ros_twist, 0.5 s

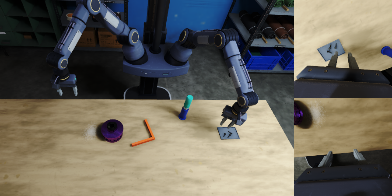R 435 -517 152, 0 0 -100, 0 -100 0, 68. L 601 343 94, 0 -7 -100, -47 -88 6, 32. Base. Camera 1146 -197 987, -63 10 -77, 5 100 8

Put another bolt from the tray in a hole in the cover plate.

right_twist: {linear: {x: 0.000, y: 0.001, z: 0.000}, angular: {x: 0.00, y: 0.00, z: 0.00}}
right_gripper: {position: 0.068}
left_twist: {linear: {x: 0.001, y: 0.054, z: -0.080}, angular: {x: 0.11, y: 0.00, z: -0.17}}
left_gripper: {position: 0.032}
cmd_vel: {linear: {x: 0.000, y: 0.000}, angular: {z: 0.000}}
